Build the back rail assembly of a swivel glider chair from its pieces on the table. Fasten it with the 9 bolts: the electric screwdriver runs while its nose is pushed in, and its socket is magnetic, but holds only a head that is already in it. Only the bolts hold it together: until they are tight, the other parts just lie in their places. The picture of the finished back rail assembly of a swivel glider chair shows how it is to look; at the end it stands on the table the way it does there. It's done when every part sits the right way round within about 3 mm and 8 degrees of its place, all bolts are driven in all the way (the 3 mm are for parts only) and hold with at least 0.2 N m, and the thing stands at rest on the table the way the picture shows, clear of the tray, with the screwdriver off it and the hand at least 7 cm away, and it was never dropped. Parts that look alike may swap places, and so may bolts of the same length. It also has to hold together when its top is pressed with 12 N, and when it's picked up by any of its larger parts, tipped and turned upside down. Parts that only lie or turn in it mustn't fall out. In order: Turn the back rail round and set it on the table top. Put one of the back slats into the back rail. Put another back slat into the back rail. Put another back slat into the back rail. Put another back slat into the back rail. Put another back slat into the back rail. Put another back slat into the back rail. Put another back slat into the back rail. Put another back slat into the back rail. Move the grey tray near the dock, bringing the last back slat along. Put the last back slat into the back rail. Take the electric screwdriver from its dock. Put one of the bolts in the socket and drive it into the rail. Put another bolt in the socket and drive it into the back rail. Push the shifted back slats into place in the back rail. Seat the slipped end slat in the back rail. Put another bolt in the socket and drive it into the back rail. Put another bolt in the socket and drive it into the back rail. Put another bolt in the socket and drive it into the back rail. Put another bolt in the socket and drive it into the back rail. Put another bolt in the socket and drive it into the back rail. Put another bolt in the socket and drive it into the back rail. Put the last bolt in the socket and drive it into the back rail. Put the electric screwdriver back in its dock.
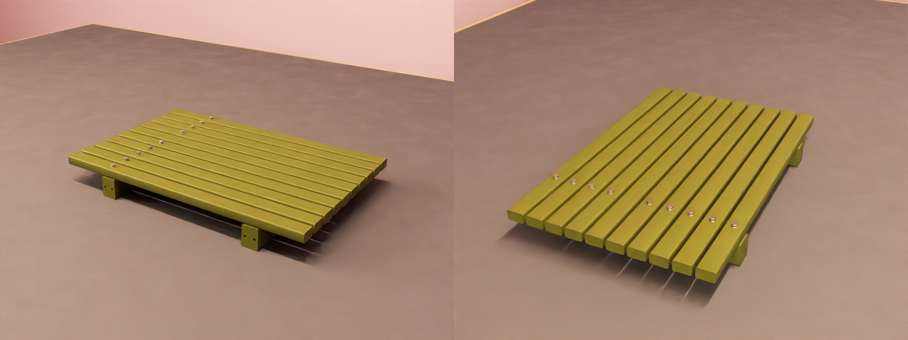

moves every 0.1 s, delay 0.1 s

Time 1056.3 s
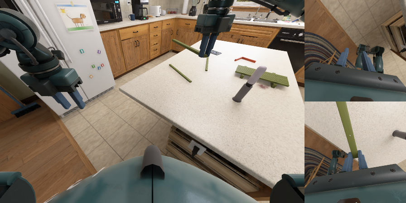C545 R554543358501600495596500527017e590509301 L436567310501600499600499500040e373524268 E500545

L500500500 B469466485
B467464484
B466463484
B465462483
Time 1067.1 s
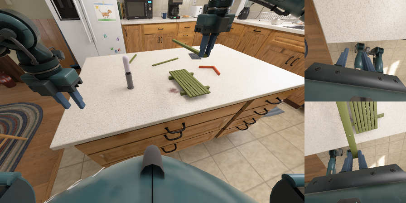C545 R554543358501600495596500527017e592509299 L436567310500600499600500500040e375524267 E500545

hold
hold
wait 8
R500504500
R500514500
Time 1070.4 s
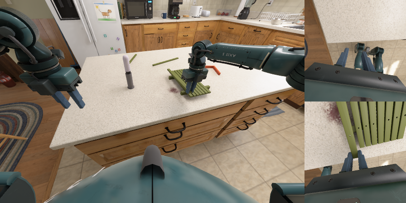C545 R553593361501600495596500528017e596530303 L436567310501600499600499500040e375523267 E500545

hold
hold
hold
R500500500
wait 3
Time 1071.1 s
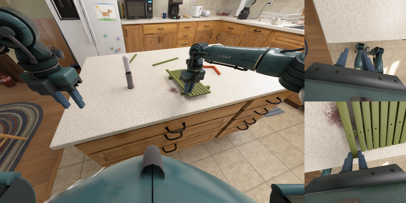C545 R552595363502600495596500529017e595531305 L436567310501600499600499500040e375523267 E500545

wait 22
R501500500
R503502500
R504504500
R505506500
R504506500500499501500
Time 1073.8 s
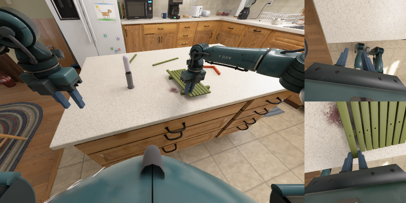C545 R553596363501600495596500529017e596532304 L436567310501600499600499500040e375523267 E500545

R503506499
R501505500
R500505500
R500505500
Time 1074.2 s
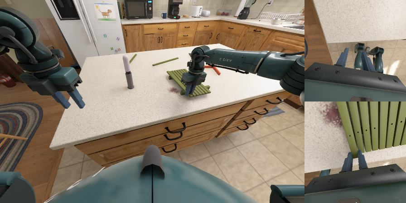C545 R554598362501600495596501529017e596533304 L436567310501600499600499500040e375523267 E500545

R500504500
R499503500
hold
hold
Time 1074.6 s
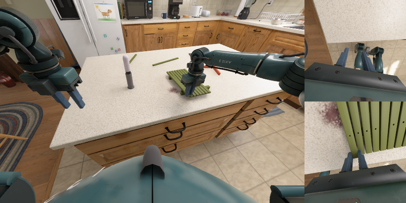C545 R554600363500600496596501529017e596533304 L436567310501600499600499500040e375523267 E500545

hold
hold
R500501499499500499500
hold
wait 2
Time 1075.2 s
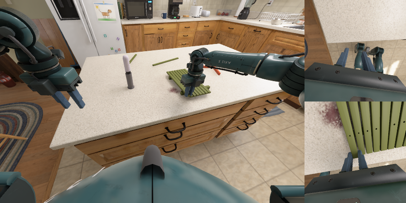C545 R554600363501600497596500529017e596533304 L436567310501600499600499500040e375523267 E500545

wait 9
R501501500498500499500
hold
R501501500498501499500
hold
hold
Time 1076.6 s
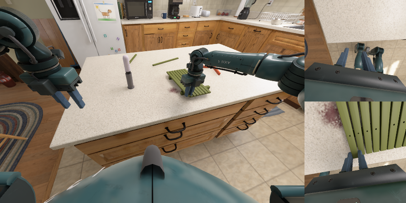C545 R554601363502600495596500529017e596533305 L436567310501600499600499500040e375523267 E500545

hold
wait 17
R498500499
R495499498500502500500
R493499498500503500500
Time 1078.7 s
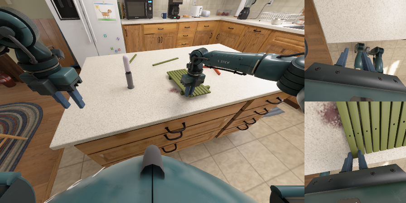C545 R554601363502600495596500528017e595533305 L436567310501600499600499500040e375523267 E500545

R493500498500503501500
R495503498502502501500
R498506498503501501500
R500506499503500501500
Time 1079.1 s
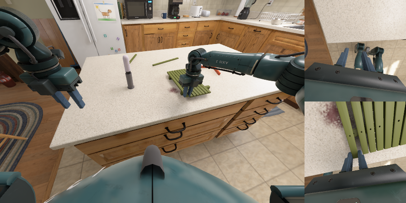C545 R551601362501600496597500524017e595534305 L436567310501600499600499500040e375523267 E500545

R501505500502499501500
hold
R500501500500500500515
R500500500500500500505
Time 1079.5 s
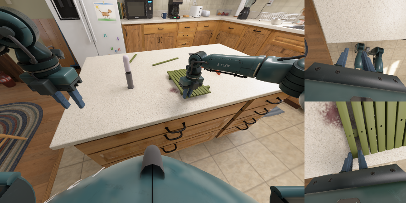C545 R551603362500600499597500525017e597534304 L436567310501600499600499500040e375523267 E500545

hold
R500500500
R500499500
R500493500
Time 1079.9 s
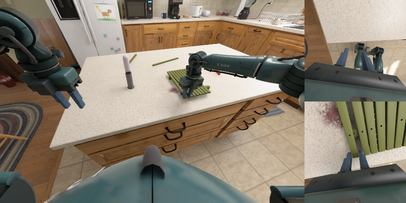C545 R551603362500600499597500525022e597534304 L436567310501600499600499500040e375523267 E500545

R499486500
R492487498500497500500
R484494495501495500500
R479500494501496500500
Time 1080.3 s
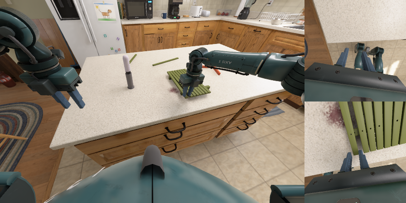C545 R549599361500600499596500527022e596532304 L436567310501600499600499500040e375523267 E500545

R480503494
R488509496
R497513499
R505511501
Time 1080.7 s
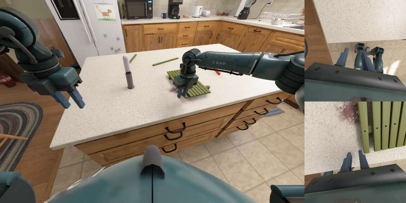C545 R543601359500600500596500529022e594534305 L436567310501600499600499500040e375523267 E500545

R509505503
R509501503
R507500502
R505500502
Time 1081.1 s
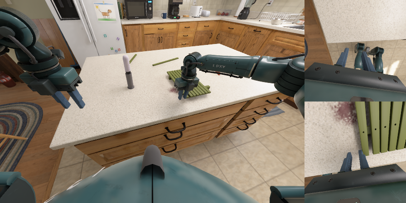C545 R545603360500600500596500529022e595534305 L436567310501600499600499500040e375523267 E500545

R504500501
R503500501
R501499500
R498499499
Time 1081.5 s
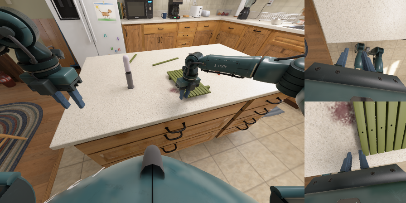C545 R547603360500600500596500529022e596535304 L436567310501600499600499500040e375523267 E500545

R495497499
R495492499
R496486499
R498481499e499488499
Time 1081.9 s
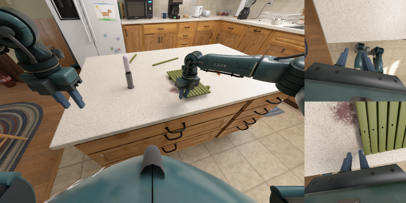C545 R546602360500600500596500529022e595534305 L436567310501600499600499500040e375523267 E500545

R499480500
R500487500
hold
hold
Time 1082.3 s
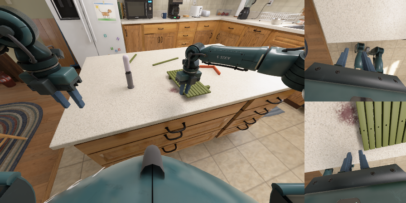C545 R545594360500600500596500529022e595529304 L436566310501600499600499500040e375523267 E500545

hold
R500500500
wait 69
R500500500500500500505
R503496493500501500500 L500502500
R507492484500503500500 L500503500
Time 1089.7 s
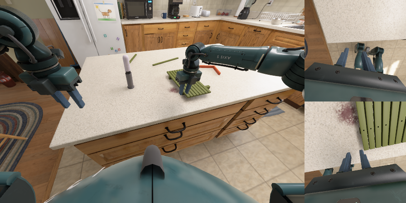C545 R546593359500600500596500529027e596529303 L436567310501600499600499500040e375523267 E500545

R512485473500505500500 L500503500
R515480465500506500505
R517479462499506500500
R518480461499506500504 L500500500501501501500
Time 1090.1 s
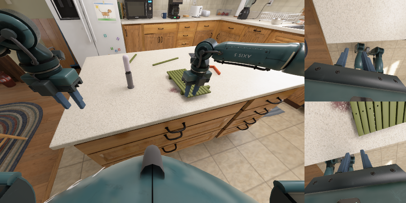C545 R551587347500600501598500522032e604526298 L436567311501600499600499500040e375524267 E500545

R518480460499507500500
R518478460499507500504 L501499499500500500500
R518478460499507500500e524492470
R518479460499507500500 L500500500
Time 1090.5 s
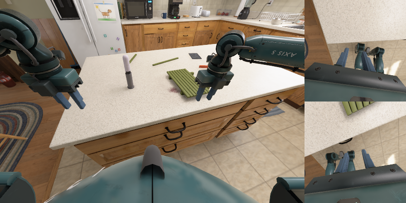C545 R559577328500600500599500511040e619523282 L436568310500600500600500500040e375524267 E500545

R518480462499507500500
R518481464499506500500
R515484470499505499500
R511488478500504499500
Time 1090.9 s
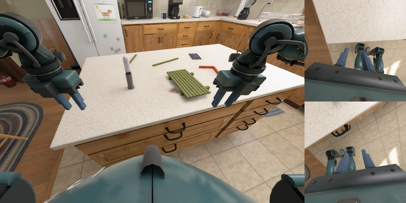C545 R566570313500600500600500502040e627524270 L436568310500600500600500500040e375524267 E500545

R506493488
hold
R500500500499500500500
hold
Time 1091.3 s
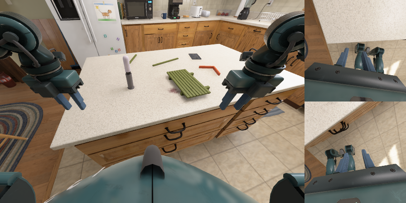C545 R568568310500600500600500500040e629524267 L436568310500600500600500500040e375524267 E500545

hold
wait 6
B500501500
B499503500
B498507501
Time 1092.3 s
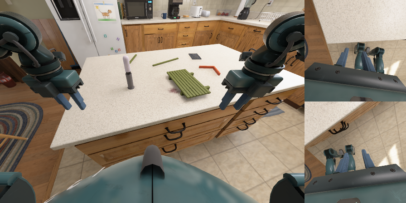C545 R568568310500600500600500500040e628524267 L436568310500600500600500500040e375524267 E500545

B497512501
B495516501
B494519501
B493522502
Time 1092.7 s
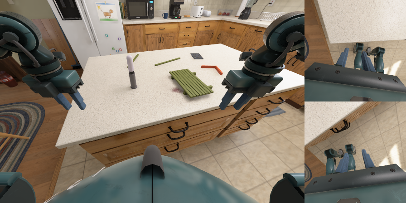C545 R568568310500600500600500500040e628524267 L436568310500600500600500500040e375524267 E500545

B493525502
B492528502
B491530502
B490533503
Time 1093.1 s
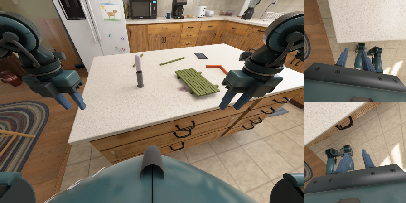C545 R568568310500600500600500500040e628524267 L436568310500600500600500500040e375524267 E500545

B490535503
B490537503
B489538503
B489538503
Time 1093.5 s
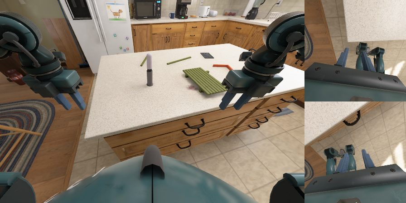C545 R568568310500600500600500500040e628524267 L436568310500600500600500500040e375524267 E500545

B488539503
B488539503
B489538503
B489537503
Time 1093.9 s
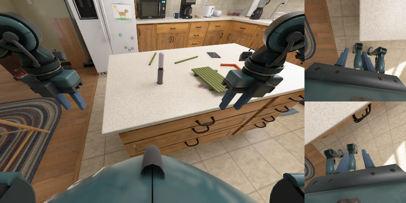C545 R568568310500600500600500500040e629524267 L436568310500600500600500500040e375524267 E500545

B489537503
B490535503
B491533502
B491531502
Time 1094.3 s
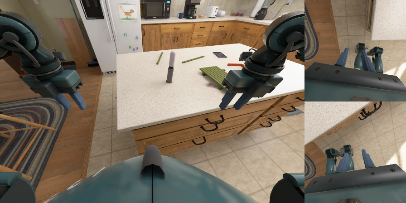C545 R568568310500600500600500500040e630524267 L436568310500600500600500500040e377524268 E500545

B491528502
B492525502
B494522502
B495519502
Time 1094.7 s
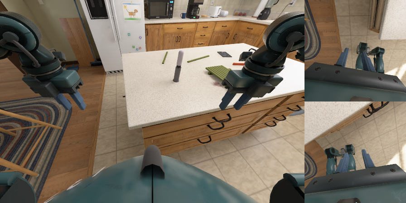C545 R568568310500600500600500500040e630524267 L436568310500600500600500500040e376524268 E500545

B496516501
B496512501
B497508501
hold
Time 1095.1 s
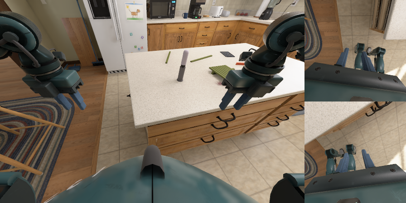C545 R568568310500600500600500500040e629524267 L436568310500600500600500500040e376524268 E500545

B500502499
B500502496
B499505493
B498507489
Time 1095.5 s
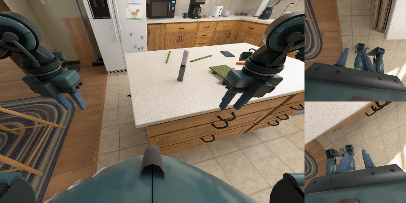C545 R568568310500600500600500500040e629524267 L436568310500600500600500500040e375524267 E500545

B498509485
B497511481
B497514478
B496516475
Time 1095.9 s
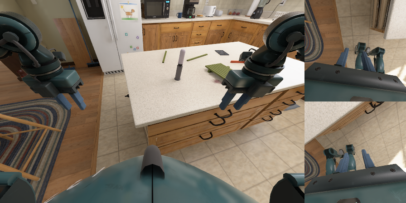C545 R568568310500600500600500500040e629524268 L436568310500600500600500500040e375524266 E500545

B496518472
B496519468
B495521465
B495524462
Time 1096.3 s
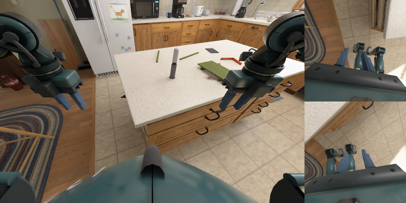C545 R568568310500600500600500500040e628524267 L436568310500600500600500500040e375524267 E500545

B494526459
B494527456
B494529453
B494531450
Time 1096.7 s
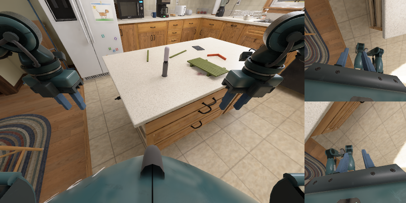C545 R568568310500600500600500500040e628524267 L436568310500600500600500500040e375524267 E500545

B493532448
B493533446
B493535444
B493536442
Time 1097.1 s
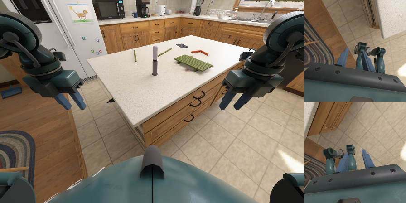C545 R568568310500600500600500500040e628524267 L436568310500600500600500500040e375524267 E500545

B493537440
B493538438
B492539437
B492540436
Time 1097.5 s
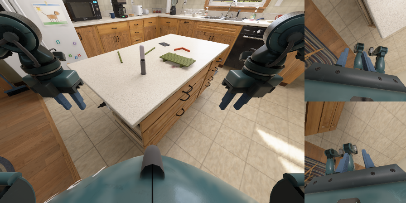C545 R568568310500600500600500500040e628524267 L436568310500600500600500500040e375524267 E500545

B492540435
B492540434
B492541434
B492542434
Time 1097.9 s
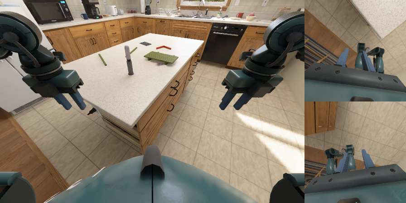C545 R568568310500600500600500500040e630524271 L436568310500600500600500500040e376524265 E500545

B492542433
B492541433
B492541433
B492541433
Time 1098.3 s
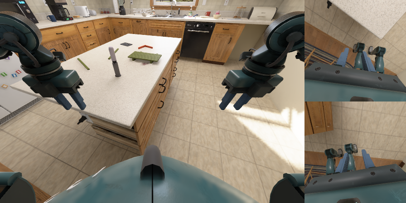C545 R568568310500600500600500500040e629524271 L436568310500600500600500500040e376524265 E500545

B493541433
B493541435
B492540436
B492539438
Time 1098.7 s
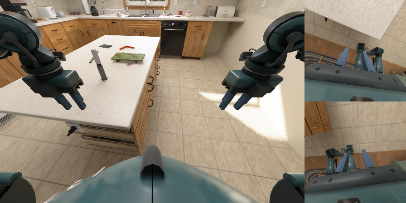C545 R568568310500600500600500500040e630524270 L436568310500600500600500500040e376524265 E500545

B492538438
B493537440
B493536442
B493535444
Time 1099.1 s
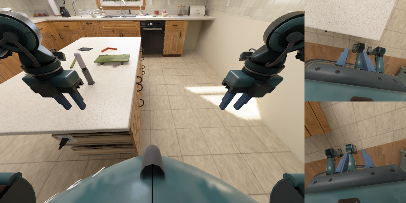C545 R568568310500600500600500500040e629524270 L436568310500600500600500500040e376524265 E500545

B493533445
B493532448
B494531450
B494529453
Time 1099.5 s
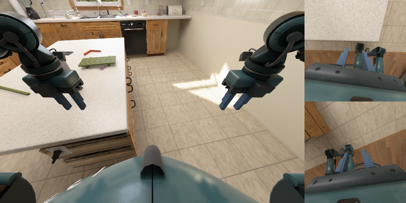C545 R568568310500600500600500500040e628524267 L436568310500600500600500500040e375524267 E500545

B494527456
B494525459
B495524461
B495522464
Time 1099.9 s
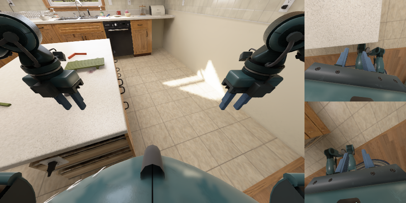C545 R568568310500600500600500500040e629524269 L436568310500600500600500500040e376524266 E500545

B496520468
B496517472
B496515475
B497513478
